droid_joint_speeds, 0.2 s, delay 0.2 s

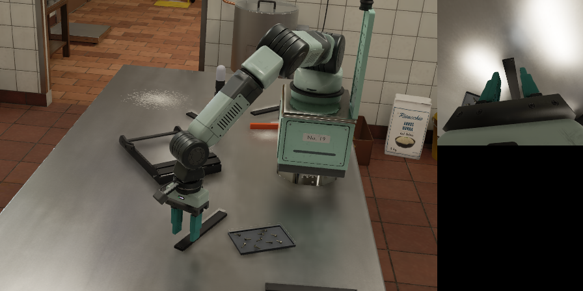R joints -73 71 -27 72 37 46 152, 311 471 39, 0 0 -100, 90 -44 0, 42. Camera 143 1740 874, 7 -90 -42, -99 -11 6

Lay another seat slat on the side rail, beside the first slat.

[0.02, 0.08, 0.02, -0.05, 0.01, -0.03, 0.00, 0.55]
